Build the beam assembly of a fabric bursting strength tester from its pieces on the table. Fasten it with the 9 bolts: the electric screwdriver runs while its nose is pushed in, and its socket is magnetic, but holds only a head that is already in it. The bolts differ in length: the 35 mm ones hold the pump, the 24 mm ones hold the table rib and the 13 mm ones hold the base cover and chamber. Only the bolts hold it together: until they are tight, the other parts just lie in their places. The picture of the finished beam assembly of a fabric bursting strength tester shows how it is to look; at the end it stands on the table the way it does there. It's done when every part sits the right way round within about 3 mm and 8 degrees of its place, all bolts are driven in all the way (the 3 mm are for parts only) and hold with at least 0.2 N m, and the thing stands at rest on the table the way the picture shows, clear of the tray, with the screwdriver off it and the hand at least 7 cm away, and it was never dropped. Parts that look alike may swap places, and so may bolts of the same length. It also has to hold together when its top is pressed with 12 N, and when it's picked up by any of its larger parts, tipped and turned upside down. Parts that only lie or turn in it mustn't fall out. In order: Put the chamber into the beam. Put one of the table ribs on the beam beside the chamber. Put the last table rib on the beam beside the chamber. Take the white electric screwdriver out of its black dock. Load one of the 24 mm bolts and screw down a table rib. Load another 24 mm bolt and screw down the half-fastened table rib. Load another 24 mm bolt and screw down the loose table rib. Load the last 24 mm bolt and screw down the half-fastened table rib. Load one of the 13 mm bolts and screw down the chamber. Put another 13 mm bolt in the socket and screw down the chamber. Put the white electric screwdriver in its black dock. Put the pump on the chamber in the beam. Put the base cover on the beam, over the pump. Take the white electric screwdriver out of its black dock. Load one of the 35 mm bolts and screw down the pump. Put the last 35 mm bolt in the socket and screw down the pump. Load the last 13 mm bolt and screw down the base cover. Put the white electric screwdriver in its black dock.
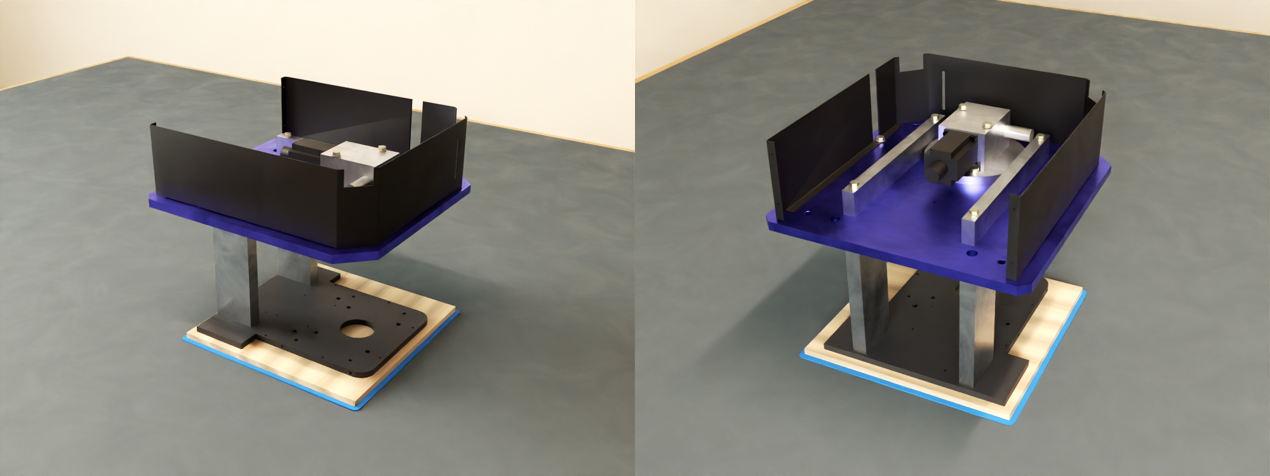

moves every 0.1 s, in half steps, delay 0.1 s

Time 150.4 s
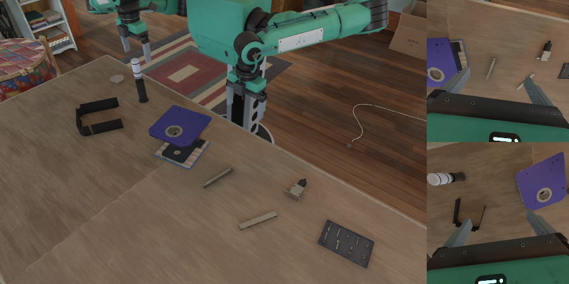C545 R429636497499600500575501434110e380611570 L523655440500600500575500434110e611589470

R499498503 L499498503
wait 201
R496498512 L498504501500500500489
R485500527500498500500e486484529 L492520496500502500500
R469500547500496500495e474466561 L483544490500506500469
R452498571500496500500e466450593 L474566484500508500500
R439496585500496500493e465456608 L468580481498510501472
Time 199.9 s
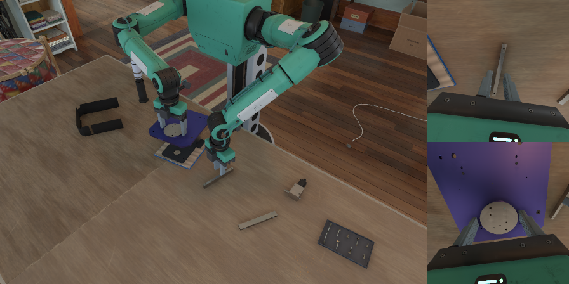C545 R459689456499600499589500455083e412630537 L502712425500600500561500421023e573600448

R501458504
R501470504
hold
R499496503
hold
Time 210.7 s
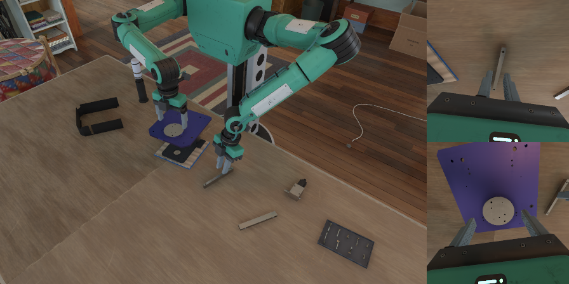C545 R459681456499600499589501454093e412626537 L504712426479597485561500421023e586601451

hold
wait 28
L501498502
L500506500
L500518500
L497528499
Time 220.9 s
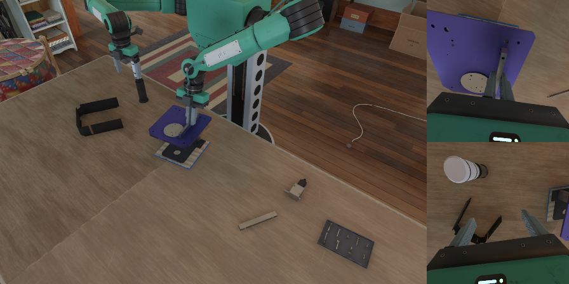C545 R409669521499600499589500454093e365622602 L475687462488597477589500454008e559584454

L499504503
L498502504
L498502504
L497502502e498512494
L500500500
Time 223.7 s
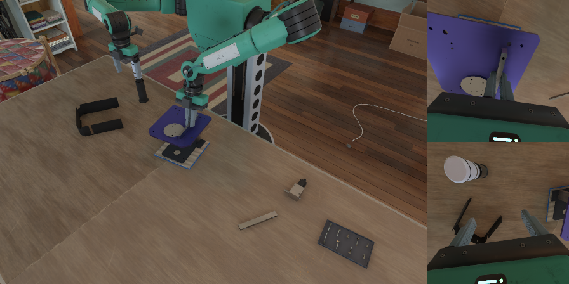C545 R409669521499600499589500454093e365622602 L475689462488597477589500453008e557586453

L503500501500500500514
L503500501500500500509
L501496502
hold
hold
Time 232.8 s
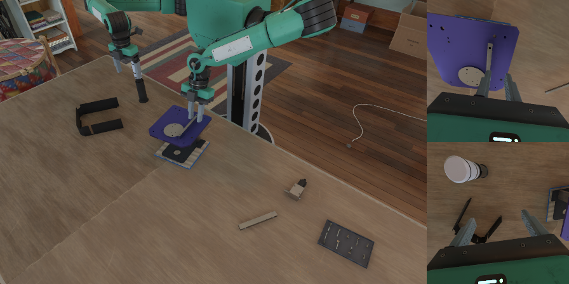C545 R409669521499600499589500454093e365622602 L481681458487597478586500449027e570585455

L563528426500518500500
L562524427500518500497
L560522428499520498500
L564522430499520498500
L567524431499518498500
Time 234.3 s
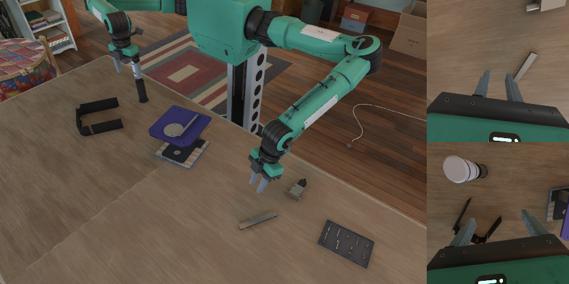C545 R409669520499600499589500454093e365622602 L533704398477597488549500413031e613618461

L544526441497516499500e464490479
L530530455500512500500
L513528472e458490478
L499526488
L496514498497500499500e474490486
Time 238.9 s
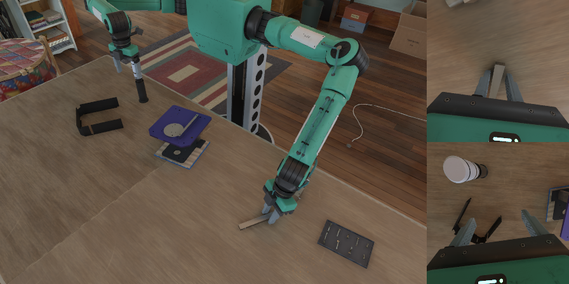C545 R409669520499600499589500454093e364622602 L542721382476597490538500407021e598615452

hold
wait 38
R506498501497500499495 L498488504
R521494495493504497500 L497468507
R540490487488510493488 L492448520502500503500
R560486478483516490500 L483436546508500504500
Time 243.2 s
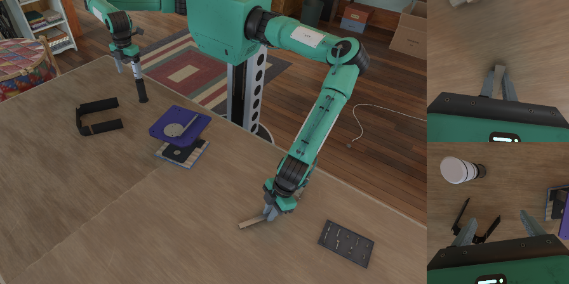C545 R411669520500600497589499454088e365622602 L541719383476597490538500407017e599614453

R579482471479518487487 L474436568512498507500
R590476465475520485500 L466440586514498507500
R596472464474522484486 L466444596516500509500e535484527
R597470465475524481500e514498457 L462442598518500509500
R596470467475522481487 L461440596518500509500e530494523
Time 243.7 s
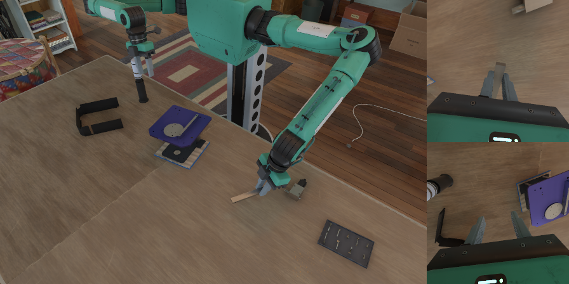C545 R432664511509597478578479441049e367623594 L534704400471596499538511408017e609609460

R592468469474522479500 L459438596518500509500
R592470469475522478487e519502453 L459442596517500508500
R595466465476520475500 L457440594517500508500
R597470465476520475500 L459442596518500509500
R600474469478518474500 L460446597520498508500
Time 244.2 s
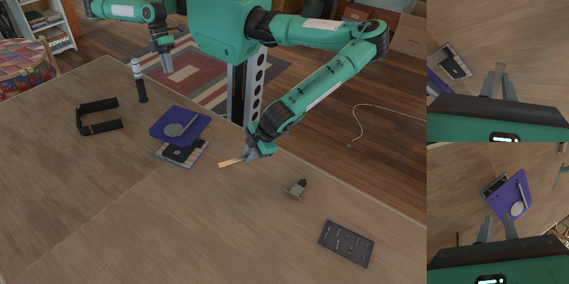C545 R457656501520587454559452435023e372622581 L524689424464592514537527411017e617607466

R602472469478518474500 L459444600520498508500
R597472468478518474500 L457440597518500509500
R587474468480516475500 L459440596518500509500
R572480468484512480500e541516446 L464442600517500508500
R554490469487510485500 L463444602519500507500e501490504
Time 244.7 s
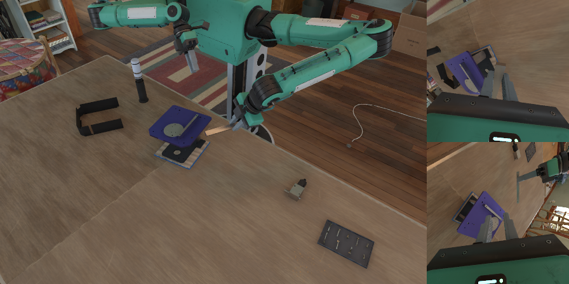C545 R482649492529571435535429438023e382626564 L513675449458586528536544418017e620607469

R534506475 L460444602520500508500
R518512483 L457442594517500508500
R505512494499500498500 L459444593517500508500
L466448581516500506500
L475462563513500505500
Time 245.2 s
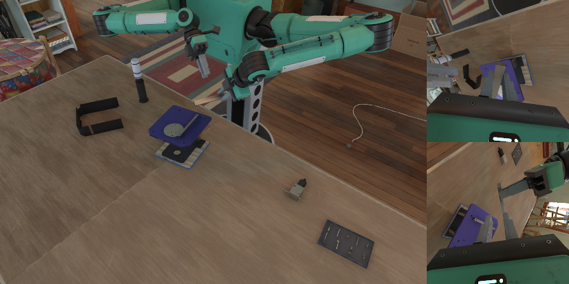C545 R491650486530565430527424441023e388628556 L503661473453578541533558426017e619602469

L485476542508500504500
L492488520505500504500
hold
hold
hold
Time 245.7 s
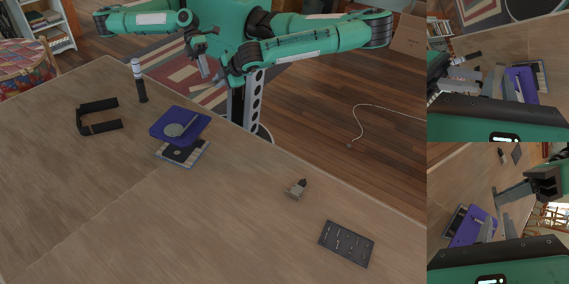C545 R491650486531564430526424441023e388629556 L499656482451574546531564430017e617600469

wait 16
R500500500
R502506489
R504514481
R509520477
R510520479
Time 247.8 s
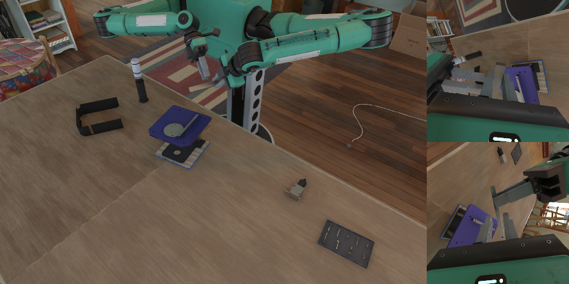C545 R491652483530565430527424441023e389630555 L499656482451574546531564430017e617600469

R509518484
R507514488 L501496504
R504506495
hold
R499498503500500500477
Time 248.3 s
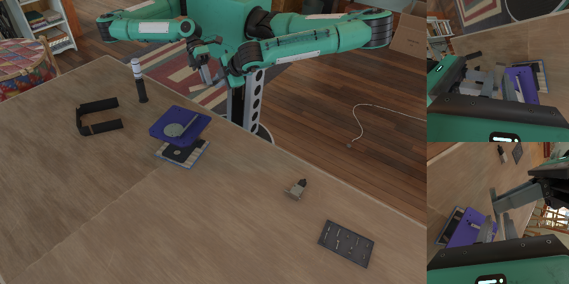C545 R493656479531565430527424441023e391633553 L499656482451574546531564430017e617600469

hold
hold
hold
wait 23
L499496503500500500514
hold
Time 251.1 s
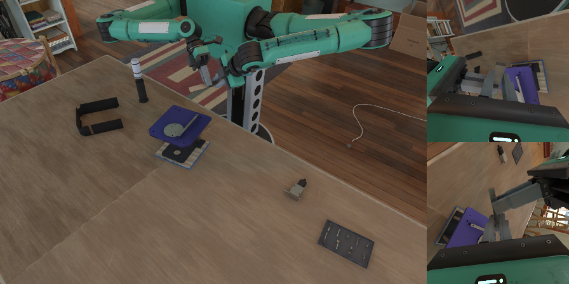C545 R493656478531564430526424441008e391633553 L499656483451574546531564430017e617600469

hold
hold
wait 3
L506490498
L514474488
R494502502502496503500 L519464482
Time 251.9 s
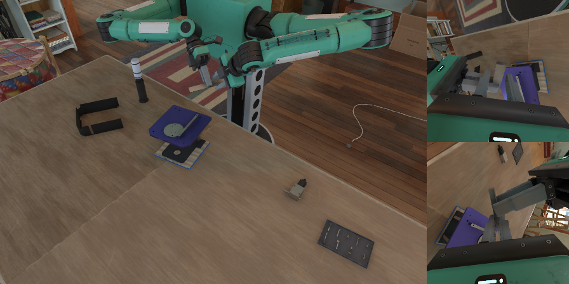C545 R493657479531565430527424441008e391633553 L499655482451574546531564430031e618601469

R482508498507492510500 L522466483
R464520493516488520500 L517476489
R451532492522482529500 L507488496
R440538490528476534500
R432538488533470538500
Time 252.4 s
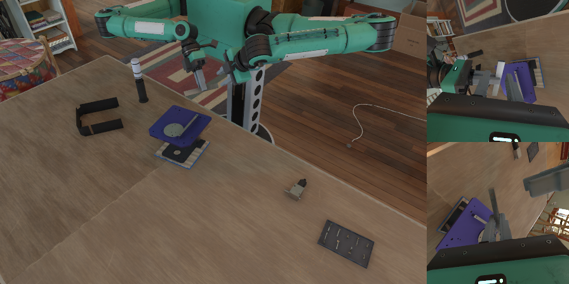C545 R487661477527575440542435437008e390628554 L504648478451574546531564430031e622605471

R429538488536468536500
R429538488538468535500
R429538488539466532500
R430536489538464527500
R434538492535466522500
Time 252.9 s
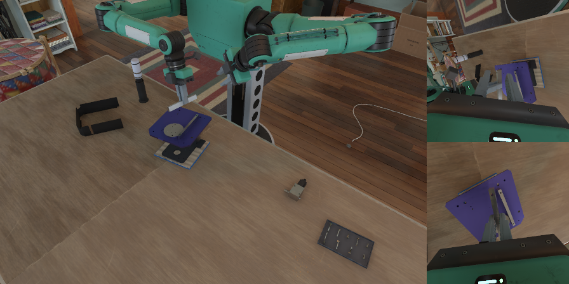C545 R468672473512596475575475439008e394621551 L504649478451574546531564430031e622604471

R443538495531472520500
R463536499520480515500
R482534502510490508500 L502498503
R493524504
R498510504
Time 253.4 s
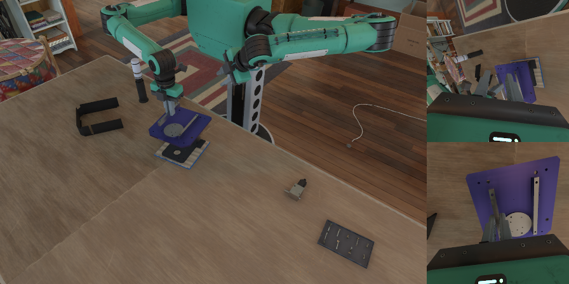C545 R456683471500600500589500454008e400623546 L504649478451574546531564430031e622605471

hold
hold
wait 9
R499500503
R498506504
R496512505
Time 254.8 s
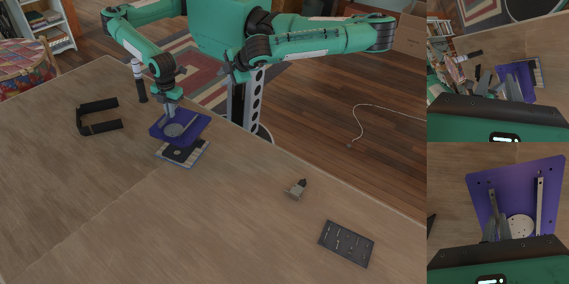C545 R455684471500600500589500454008e399624546 L504649478451574546531564430031e622605471

R498512504
R499510503
R502510503
R502508503
R504504502
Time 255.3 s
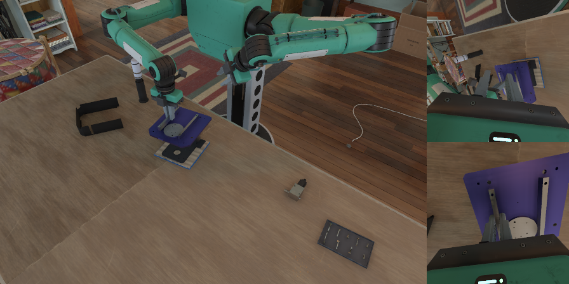C545 R455688471500600500589500454008e399626546 L504649478451574546531564430031e622605471

R504502502
R504500502
R504500502
R502500503
R501502504
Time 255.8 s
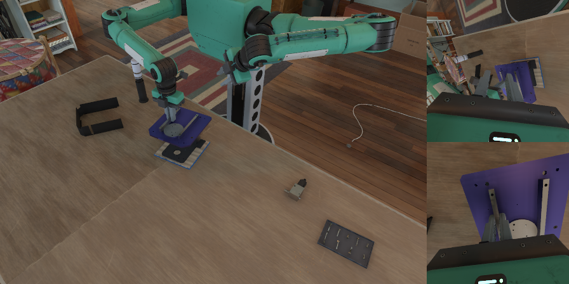C545 R456689471500600500588500453008e400627546 L504649478451574546531564430031e622605471

R498502504
R498502504500500500500
R498502501
hold
R500502500
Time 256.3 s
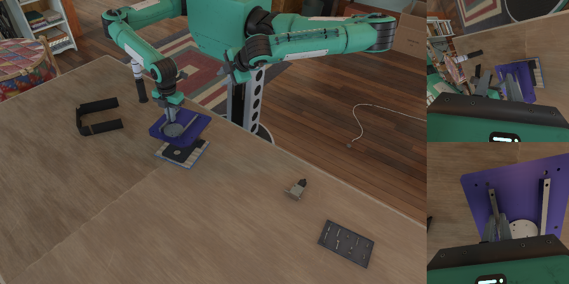C545 R456690471500600500589500454008e399627546 L504649478451574546531564430031e622605471

R503502501
hold
R504504502
R502504503
R501504504
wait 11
R501504504500500500514
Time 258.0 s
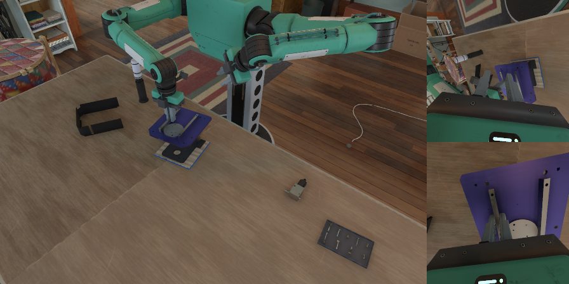C545 R456690471500600500589500453008e400627546 L504649478451574546531564430031e622605471

R501502504500500500509
R499496503
hold
R499494503
R499484503
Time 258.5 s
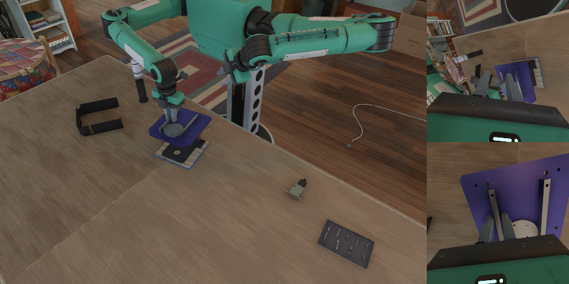C545 R456690471500600500589500453017e399627546 L504649478451574546531564430031e622605471

R498472501500500500506
R497458502
R497454502500500500506
R499460503
R501472502
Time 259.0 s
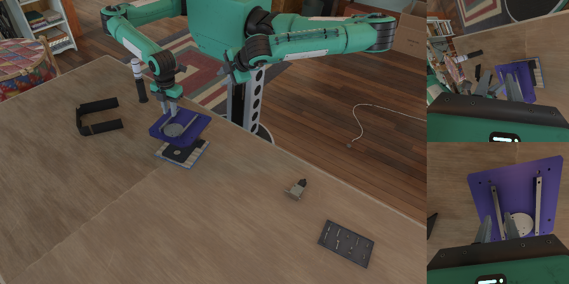C545 R455681471500600500589500453027e399623546 L504649478451574546531564430031e622605471

R501486502
hold
hold
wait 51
R499496506500500500505
R493494514500508500500
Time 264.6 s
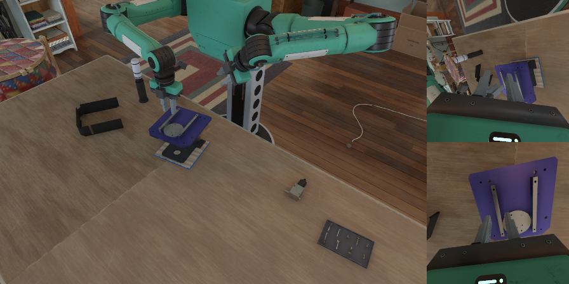C545 R456679471500600500588500453027e400621546 L504649478451574546531564430031e622605471

R486490526498518501500
R475484546498528501500
R465480562500538500507
R455476576502550499500
R450474582502556499505
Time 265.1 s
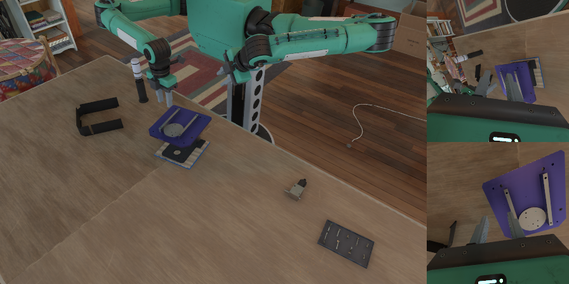C545 R449676482499600500575500434039e392619553 L504649478451574546531564430031e622605471

R450472582500558500500
R448470584500558500506
R447470586500558500500
R444470589502558499506
R442472590502558499500e456478592
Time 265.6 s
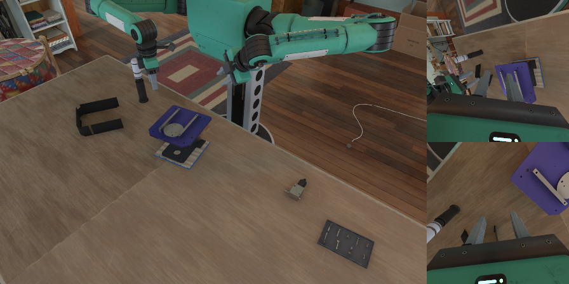C545 R436668503499600499531499405056e378614573 L504649478451574546531564430031e622605471

R442474590503558501500
R444474589501558502500
R444476589500560500500
R447474589500560500500
R452472586502556499505
